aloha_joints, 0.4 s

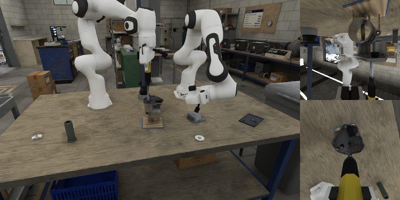R joints 23 -15 17 131 5 64 -28, 415 -52 1119, 0 0 -100, 91 -42 0, 30. L joints 10 22 -5 127 58 93 25, 453 150 944, -56 -78 -27, 81 -59 3, 3. Camera 1310 -239 1325, -89 20 -40, 22 98 -1
[0.173, 0.375, -0.087, 2.208, 1.004, 1.620, 0.434, 0.04, 0.406, -0.267, 0.288, 2.281, 0.085, 1.116, -0.487, 0.38]

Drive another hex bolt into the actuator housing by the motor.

[0.188, 0.351, -0.056, 2.235, 1.073, 1.635, 0.487, 0.00, 0.406, -0.265, 0.288, 2.290, 0.087, 1.103, -0.488, 0.00]
